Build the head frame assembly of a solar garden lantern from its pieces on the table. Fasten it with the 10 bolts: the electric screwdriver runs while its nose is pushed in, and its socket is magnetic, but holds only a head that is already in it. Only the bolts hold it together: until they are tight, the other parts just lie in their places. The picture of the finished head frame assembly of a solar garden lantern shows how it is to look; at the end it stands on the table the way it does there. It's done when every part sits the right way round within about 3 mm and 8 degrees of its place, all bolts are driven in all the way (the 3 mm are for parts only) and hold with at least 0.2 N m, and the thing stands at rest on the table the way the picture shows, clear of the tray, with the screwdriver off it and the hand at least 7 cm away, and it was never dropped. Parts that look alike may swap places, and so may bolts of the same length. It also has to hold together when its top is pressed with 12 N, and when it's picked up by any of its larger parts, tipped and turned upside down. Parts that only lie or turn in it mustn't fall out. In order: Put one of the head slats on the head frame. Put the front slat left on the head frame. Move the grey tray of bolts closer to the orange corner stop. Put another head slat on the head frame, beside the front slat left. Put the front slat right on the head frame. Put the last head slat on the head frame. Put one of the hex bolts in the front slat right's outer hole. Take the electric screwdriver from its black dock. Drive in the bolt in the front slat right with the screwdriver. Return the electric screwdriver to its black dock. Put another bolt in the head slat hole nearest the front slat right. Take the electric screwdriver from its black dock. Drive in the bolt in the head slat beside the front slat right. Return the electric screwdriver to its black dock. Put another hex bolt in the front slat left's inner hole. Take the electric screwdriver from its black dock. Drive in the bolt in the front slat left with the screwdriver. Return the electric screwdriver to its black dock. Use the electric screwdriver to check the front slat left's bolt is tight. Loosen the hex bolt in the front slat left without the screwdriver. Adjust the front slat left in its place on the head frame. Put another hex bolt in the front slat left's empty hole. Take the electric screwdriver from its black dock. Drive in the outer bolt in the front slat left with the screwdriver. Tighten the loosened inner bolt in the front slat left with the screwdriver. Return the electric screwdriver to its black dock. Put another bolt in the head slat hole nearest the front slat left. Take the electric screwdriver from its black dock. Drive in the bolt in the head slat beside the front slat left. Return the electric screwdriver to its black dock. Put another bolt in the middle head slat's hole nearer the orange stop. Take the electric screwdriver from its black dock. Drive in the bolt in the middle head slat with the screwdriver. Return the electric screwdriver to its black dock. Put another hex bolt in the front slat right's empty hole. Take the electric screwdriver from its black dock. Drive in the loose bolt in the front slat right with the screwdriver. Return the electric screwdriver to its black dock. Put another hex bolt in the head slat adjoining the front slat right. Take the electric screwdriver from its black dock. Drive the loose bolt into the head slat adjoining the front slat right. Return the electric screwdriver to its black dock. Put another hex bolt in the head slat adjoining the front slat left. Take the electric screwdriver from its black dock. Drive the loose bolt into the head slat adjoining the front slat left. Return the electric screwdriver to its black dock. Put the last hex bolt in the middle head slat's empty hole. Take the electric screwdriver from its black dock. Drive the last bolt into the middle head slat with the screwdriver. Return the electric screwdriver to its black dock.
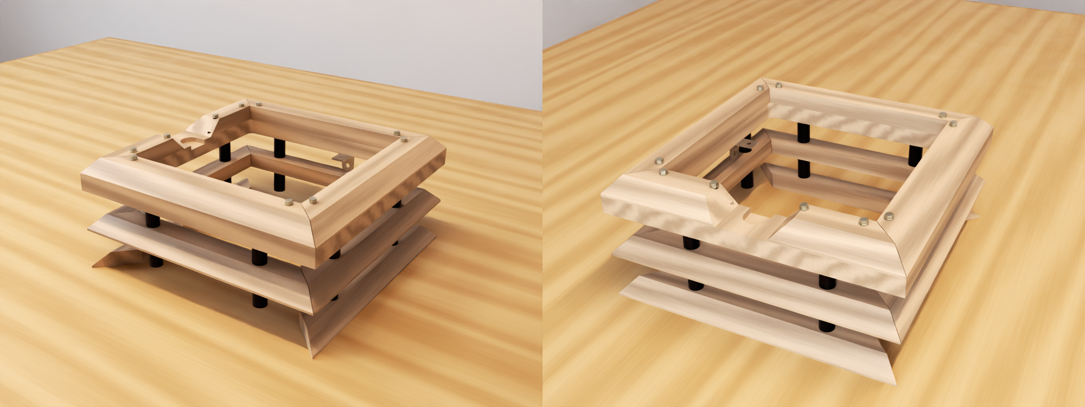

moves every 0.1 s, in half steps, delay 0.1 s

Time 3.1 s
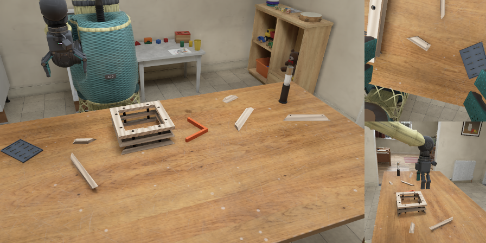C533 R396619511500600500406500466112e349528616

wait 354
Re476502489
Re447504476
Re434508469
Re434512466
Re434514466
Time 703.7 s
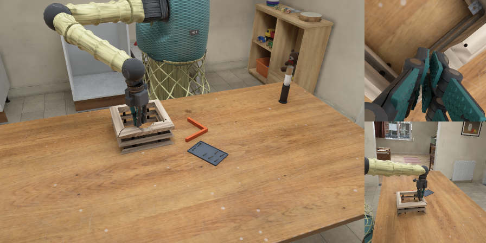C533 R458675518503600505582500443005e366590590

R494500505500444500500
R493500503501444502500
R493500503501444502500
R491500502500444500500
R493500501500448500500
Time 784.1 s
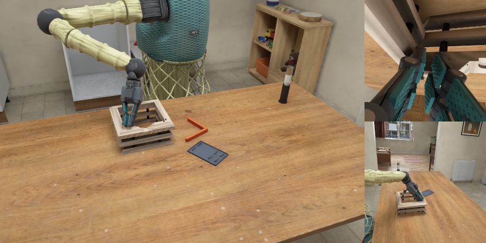C533 R447677517490577437599499483012e350599607

R501498502
R501490502
R505480503
R515470509500502500500
R528466513500504497505
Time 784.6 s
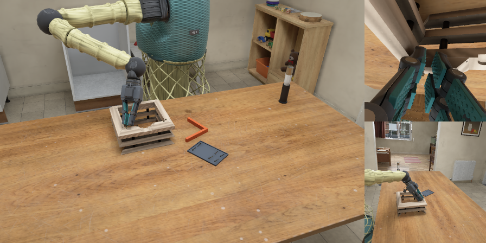C533 R447674517490577437599499483011e350599607

R544470523501504494500
R558480533501506494500
R574486540502508493500
R586486543504510492500
R595484547504510492500e564468436
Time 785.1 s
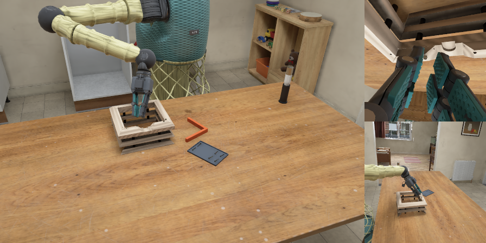C533 R460669524491578438598494479016e356594600

R597484550502510490504
R597486550502510490500
R596486548502510490506
R596486551502510490500e584472442
R594486555505510491509
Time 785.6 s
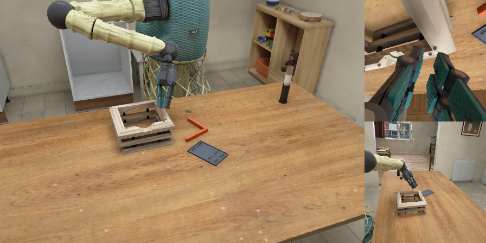C533 R485665537492580440594487469016e375585583

R592486554505510491500e589478448
R596484551505510491500
R594486553507510489500e593480456
R592484554507510489504
R592484554507510489500e593484466
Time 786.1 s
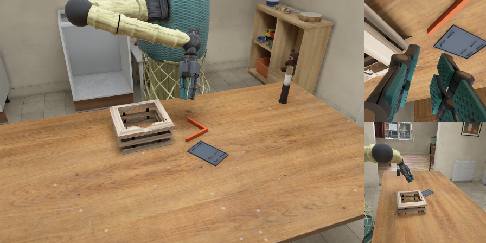C533 R513661553494583445588479458029e405577567

R594484553507510489500
R594486550507510489500e595490472
R595484547507510489505
R593486548508508491500e593494481
R591484549510508490500
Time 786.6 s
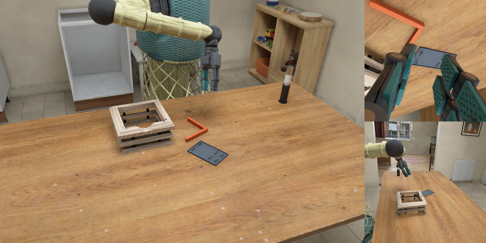C533 R535657565496587450582474449035e426574561

R591484549511510491500e592498490
R594482550511510491504
R596486551511508491500e595500493
R594484553511508491503e593504497
R592486554512510493500e592506503
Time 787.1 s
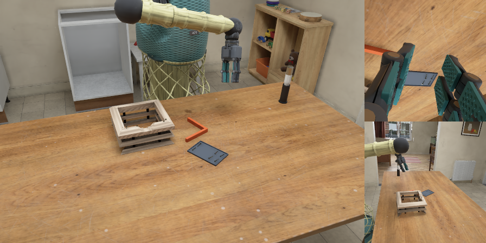C533 R560653578499591458576473440038e452573558

R594488553512510493500
R594486550512508493500e587506509
R593486548512508493504e586510510
R590488548512510493500e585512513
R590488548513510494500e583510517
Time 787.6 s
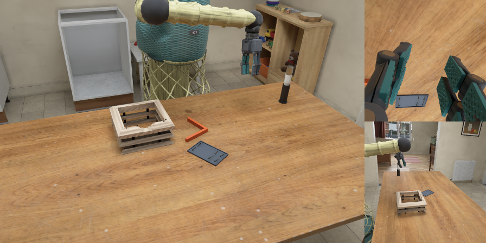C533 R586649592501595469568477431046e477574560

R593486551515508496500e584512522
R593484551514508499505e584512525
R591482552514508499500e585512526
R590484551514508499500
R589486549514508499500e578514532
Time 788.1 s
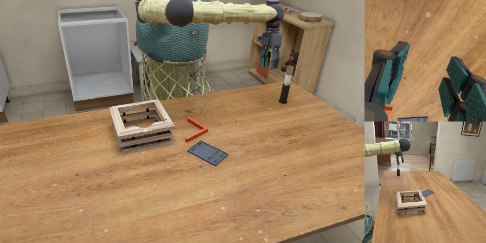C533 R610645605501598482561485422051e501577567

R586490546514508499504
R578490540514508499500e568518533
R569488537512508498500
R556494532509506498500e550514527
R547496526507504499500
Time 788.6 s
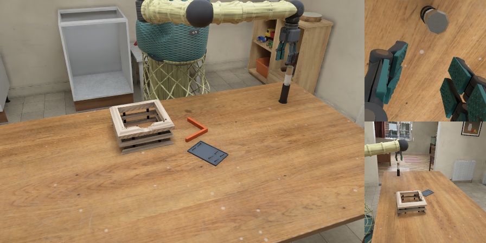C533 R632642617500600495555496417055e521580576

R538508521507504499500
R529524517504504499504e527522514
R517542512
R508558504502500499500e507534499
R503568500
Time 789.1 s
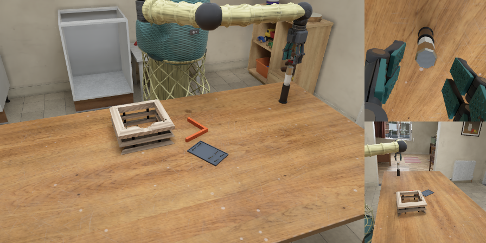C533 R642646622499600500552500415058e529585581

R500570500500500500496e503540497
R498566501
R500560503500500500496e500534497
R498550501
R498542501499500498497
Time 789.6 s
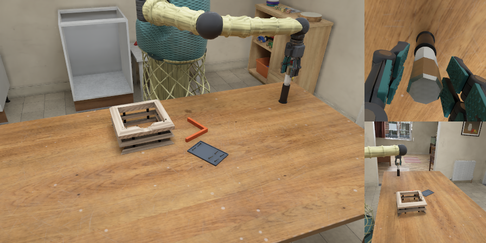C533 R642664623499600500552501415049e530594580

R500528500
R503512500e500514500
R500504500
R500502500
hold
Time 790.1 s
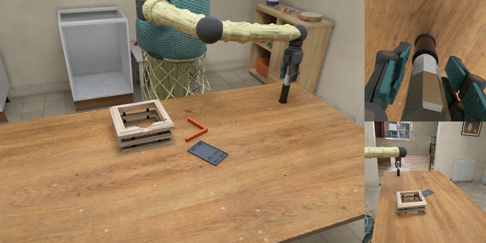C533 R642671623500600500552500415046e531598580

hold
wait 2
R498500501500500500460
R498500501500500500460
R500500500500500500460
R500500500500500500469
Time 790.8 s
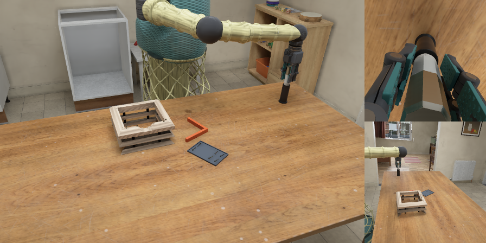C533 R642671623500600500552500415031e531598580

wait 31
R500496500
R498488501
R498474501
R500456500e497480500
R502438499
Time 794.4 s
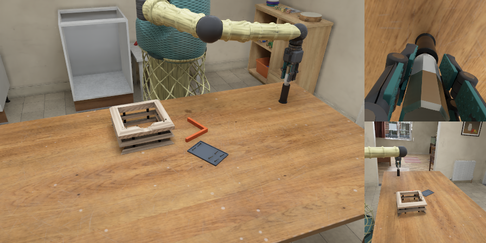C533 R642669623500600500552500415031e530596580

R500422500e497464500
R501408502
R501412502e500456503
R497420500
R487428490501502502500
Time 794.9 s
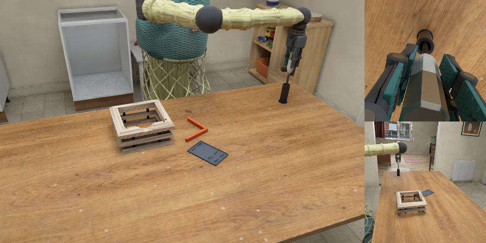C533 R642648623500600500552500415031e530586580

R471442483500506500500e472472484
R454462475500508500500
R438482465500510500500e440492464
R425492455501514502500
R416494450501516502500e415496456
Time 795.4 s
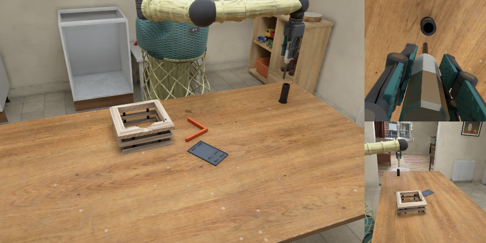C533 R633636617500600500547499412031e520579575

R410494449501516502500
R407500449501516502500e406502457
R412500448500518500500
R413500447501518502500e407504467
R412498448501516502500
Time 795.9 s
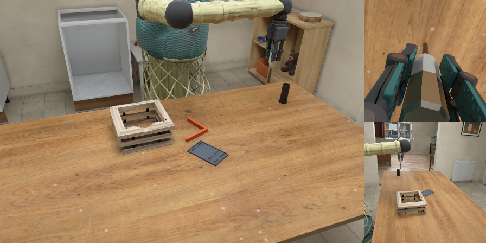C533 R609636604501600500533500406031e496578564

R412496448501516502500e404502477
R411494451500518500500e404502480
R410494452501518502500
R410494452501516502500e403500488
R410496452500516503500
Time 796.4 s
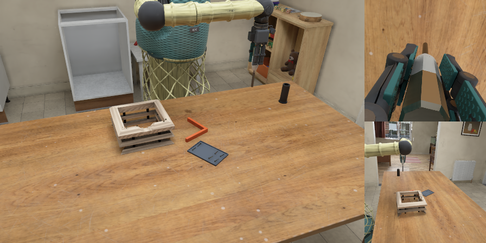C533 R586635590501600500518500402031e469578558

R409496448498518501500e399506497
R409496448500518500500
R409498451501516502500e400508504
R410496449501516502500
R409498448501516502500e402508512
